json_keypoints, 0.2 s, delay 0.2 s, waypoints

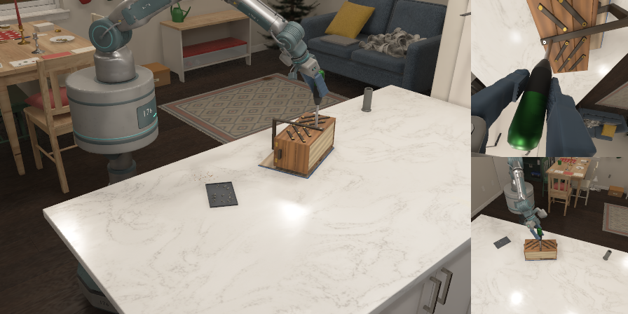R 801 139 1049, 33 40 -86, -76 65 1, 36. Base. Camera 1124 -1556 1674, -31 83 -47, 94 35 -1
{"arm": {"points": [760.8, 91.7, 1151.5, 821.7, 121.3, 1048.5, 779.4, 157.5, 1049.0]}, "base": [0.0, 0.0, 0.000]}

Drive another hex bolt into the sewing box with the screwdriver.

{"arm": {"points": [752.7, 80.5, 1178.0, 800.2, 120.9, 1075.0, 785.1, 134.0, 1075.1]}, "base": [-0.3, -0.5, 0.000]}
